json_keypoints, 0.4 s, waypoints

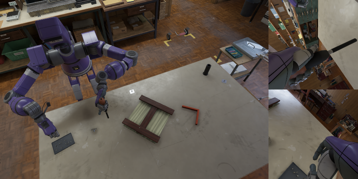R 561 -213 171, -1 -1 -100, 94 34 -1, 5, tips 17 33 107, 18 62 108, 6 44 74, -10 41 66. L 630 149 308, 86 39 -33, -38 92 9, 0, tips 65 -96 78, 22 -31 75, 5 -27 67, -11 -26 63. Base. Camera 1134 153 1119, -58 19 -79, 37 93 -5
{"right": {"points": [562.7, -212.2, 291.0, 549.5, -217.4, 171.2, 573.0, -208.9, 170.8], "thumb": [17.5, 32.6, 106.7], "index": [18.0, 61.7, 108.2], "middle": [6.4, 43.6, 73.7], "ring": [-10.0, 40.5, 65.6]}, "left": {"points": [526.8, 102.2, 347.7, 626.0, 158.6, 309.2, 633.7, 140.3, 307.3], "thumb": [65.2, -96.1, 78.0], "index": [21.5, -30.8, 74.6], "middle": [5.4, -26.5, 67.2], "ring": [-11.0, -26.2, 63.1]}, "base": [0.0, 0.0, 0.000]}

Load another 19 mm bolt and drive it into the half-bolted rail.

{"right": {"points": [558.8, -213.5, 292.8, 546.4, -218.6, 172.9, 569.4, -210.2, 172.7], "thumb": [17.5, 32.7, 106.7], "index": [18.0, 61.5, 108.1], "middle": [6.4, 43.3, 73.5], "ring": [-10.0, 40.5, 65.7]}, "left": {"points": [522.7, 100.7, 350.8, 621.9, 157.0, 312.2, 629.6, 138.6, 310.4], "thumb": [64.5, -95.6, 79.4], "index": [21.6, -30.7, 70.9], "middle": [5.2, -29.0, 61.5], "ring": [-11.1, -29.0, 57.7]}, "base": [-2.6, -0.9, 0.000]}
